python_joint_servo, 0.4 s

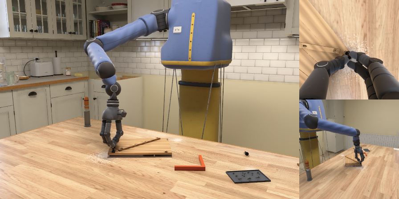R joints 69 23 -91 78 -63 -22 146, 870 -39 69, 20 11 -97, 97 -15 18, 0, tips 0 -11 176, 15 9 178, -15 5 176. Torso joints 875. Base. Camera 1829 785 523, -83 -53 -19, -54 84 0
arm.servo_j([1.201, 0.404, -1.595, 1.353, -1.100, -0.386, 2.556])
arm.gripper.move(0.000)
arm.move_thumb(0.000, -0.011, 0.176)
arm.move_index(0.015, 0.009, 0.178)
arm.move_middle(-0.015, 0.005, 0.176)
torso.move(0.875)
base.move(0.000, 0.000, 0.000)

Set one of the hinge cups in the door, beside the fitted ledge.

arm.servo_j([1.204, 0.393, -1.595, 1.337, -1.127, -0.372, 2.560])
arm.move_thumb(0.000, -0.004, 0.174)
arm.move_index(0.015, -0.001, 0.173)
arm.move_middle(-0.015, 0.003, 0.174)
